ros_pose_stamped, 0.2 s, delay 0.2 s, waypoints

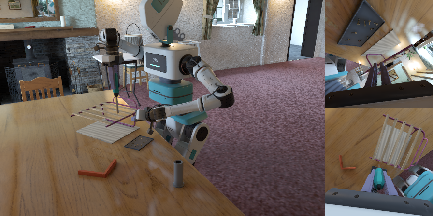R 438 48 1078, -1 0 -100, -87 -50 1, 28. L 360 97 886, 0 -91 -41, 93 -15 33, 12. Base. Camera 1086 1335 1477, -56 -76 -35, -80 60 -2
right_pose: {position: {x: 0.4381, y: 0.0485, z: 1.0778}, orientation: {x: 0.866, y: -0.500, z: -0.005, w: 0.000}}
right_gripper: {position: 0.0281}
left_pose: {position: {x: 0.3595, y: 0.0966, z: 0.8861}, orientation: {x: 0.693, y: 0.473, z: -0.309, w: 0.448}}
left_gripper: {position: 0.0115}
base: {forward: 0.0000, left: 0.0000, turn_left: 0.000}

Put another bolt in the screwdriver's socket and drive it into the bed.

right_pose: {position: {x: 0.4909, y: 0.0390, z: 1.0658}, orientation: {x: 0.869, y: -0.495, z: 0.000, w: -0.001}}
right_gripper: {position: 0.0000}
left_pose: {position: {x: 0.3595, y: 0.0966, z: 0.8701}, orientation: {x: 0.837, y: 0.356, z: -0.164, w: 0.382}}
base: {forward: 0.0002, left: 0.0000, turn_left: 0.000}
